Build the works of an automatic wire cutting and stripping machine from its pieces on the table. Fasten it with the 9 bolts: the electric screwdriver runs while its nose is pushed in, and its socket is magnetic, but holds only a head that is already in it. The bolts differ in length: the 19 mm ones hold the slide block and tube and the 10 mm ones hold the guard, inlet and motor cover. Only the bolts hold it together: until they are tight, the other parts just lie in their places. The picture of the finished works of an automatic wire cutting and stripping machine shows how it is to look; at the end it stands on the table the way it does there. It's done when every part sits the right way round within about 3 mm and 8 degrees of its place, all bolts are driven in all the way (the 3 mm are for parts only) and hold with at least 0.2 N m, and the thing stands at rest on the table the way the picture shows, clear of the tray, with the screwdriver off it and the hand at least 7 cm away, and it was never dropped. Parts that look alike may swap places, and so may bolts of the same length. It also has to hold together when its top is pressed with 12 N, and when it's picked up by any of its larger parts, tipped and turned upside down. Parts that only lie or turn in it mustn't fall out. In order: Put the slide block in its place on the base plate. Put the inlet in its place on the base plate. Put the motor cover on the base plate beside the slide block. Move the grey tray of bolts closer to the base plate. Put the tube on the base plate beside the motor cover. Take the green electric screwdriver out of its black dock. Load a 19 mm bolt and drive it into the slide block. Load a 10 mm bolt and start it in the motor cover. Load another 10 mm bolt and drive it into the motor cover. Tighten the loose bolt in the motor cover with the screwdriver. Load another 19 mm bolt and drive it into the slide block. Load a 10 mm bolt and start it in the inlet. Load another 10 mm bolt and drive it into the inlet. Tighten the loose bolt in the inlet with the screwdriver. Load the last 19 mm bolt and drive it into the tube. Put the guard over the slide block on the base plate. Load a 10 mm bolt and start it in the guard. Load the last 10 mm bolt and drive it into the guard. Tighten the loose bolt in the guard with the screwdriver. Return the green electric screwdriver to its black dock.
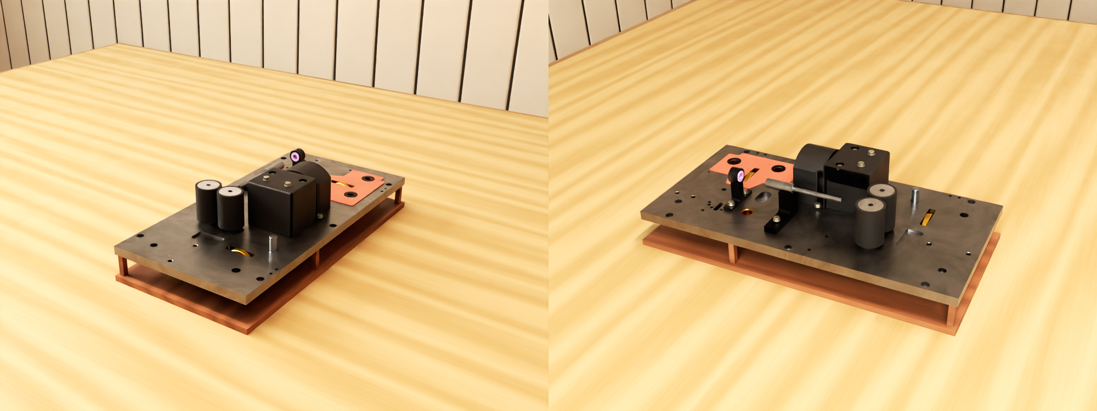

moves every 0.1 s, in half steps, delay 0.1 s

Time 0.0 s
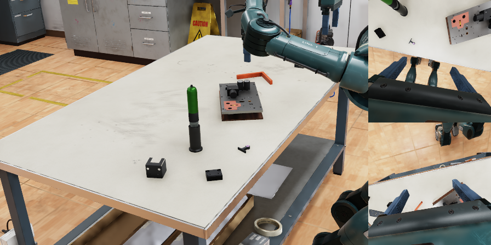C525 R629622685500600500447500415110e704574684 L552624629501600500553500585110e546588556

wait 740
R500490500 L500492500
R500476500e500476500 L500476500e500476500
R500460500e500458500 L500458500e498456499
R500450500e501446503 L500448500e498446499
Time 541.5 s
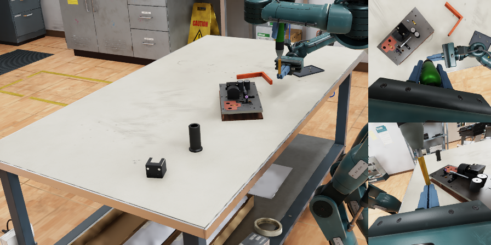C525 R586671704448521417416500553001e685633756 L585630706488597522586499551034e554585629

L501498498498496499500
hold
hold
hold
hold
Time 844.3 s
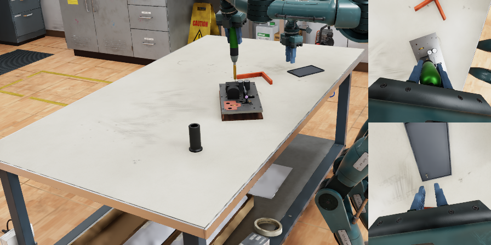C525 R614685786499600500542500409027e682598780 L543635712515597522584499445034e557584628

hold
R500500500500500500497
hold
hold
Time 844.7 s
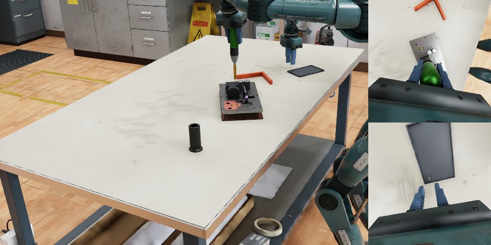C525 R614686787500600501542501409026e682598780 L543635712515597522584499445034e557584628

R501500498
hold
hold
hold
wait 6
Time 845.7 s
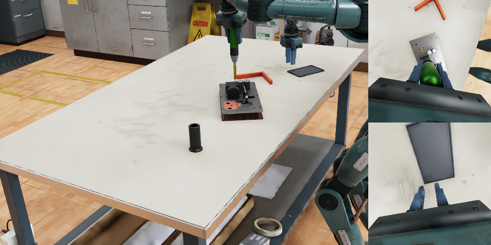C525 R614686787500600501542501409026e682598780 L543635712515597522584499445034e557584628

hold
hold
hold
hold
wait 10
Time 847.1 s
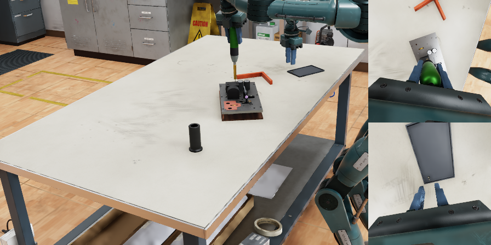C525 R614686787500600501542501409026e682598780 L543635712515597522584499445034e557584628

hold
hold
hold
hold
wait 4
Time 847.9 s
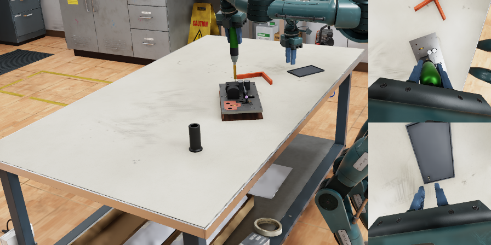C525 R614686787500600501542501409026e682598780 L543635712515597522584499445034e557584628

hold
hold
hold
hold
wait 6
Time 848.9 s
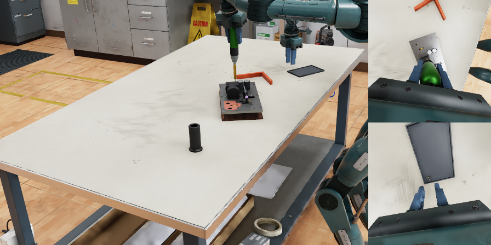C525 R614686787500600501542501409026e682598780 L543635712515597522584499445034e557584628

hold
hold
hold
hold
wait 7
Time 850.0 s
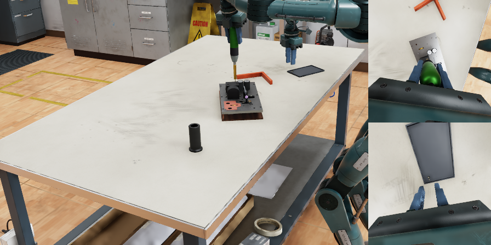C525 R614686787500600501542501409026e682598780 L543635712515597522584499445034e557584628

hold
hold
hold
hold
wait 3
